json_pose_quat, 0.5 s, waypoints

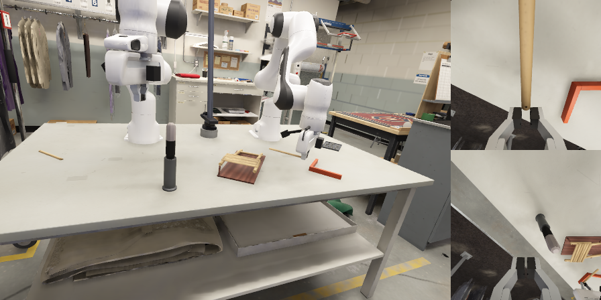R 597 -397 300, 0 1 -100, -80 61 1, 3. L 585 205 99, -1 0 -100, -61 79 0, 11. Camera 1293 -425 406, -87 36 -33, 35 93 10
{"right": {"position": [0.597, -0.397, 0.300], "rotation": [0.000, -0.444, 0.896, 0.003], "gripper": 0.003}, "left": {"position": [0.585, 0.205, 0.099], "rotation": [0.003, 0.324, -0.946, 0.000], "gripper": 0.011}}

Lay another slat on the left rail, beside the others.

{"right": {"rotation": [-0.001, -0.444, 0.896, 0.001], "gripper": 0.006}, "left": {"position": [0.588, 0.046, 0.112], "rotation": [0.003, 0.427, -0.904, -0.001], "gripper": 0.007}}
